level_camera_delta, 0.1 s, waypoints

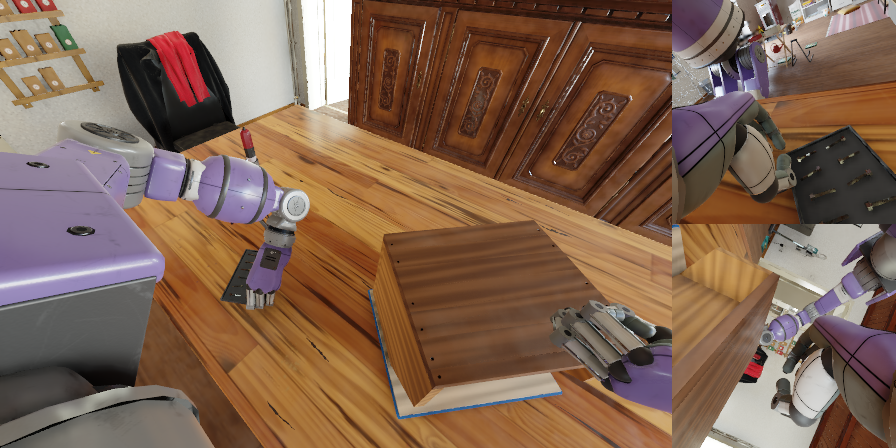R 268 277 145, -12 23 97, -99 0 -12, 2, tips 18 34 106, 18 59 108, 6 43 74, -10 40 66. L -170 536 294, -22 97 -11, 14 14 98, 2, tips 17 -35 106, 18 -59 108, 7 -44 74, -10 -40 66. Base. Head 41 46. Camera 554, 0 72 70, 100 0 0

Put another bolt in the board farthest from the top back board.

R500501500499500501501t500500499i500500500m500500500r500500500 L493504502500503500499t500500500i500501500m500500500r500500499 B500500500 E499500
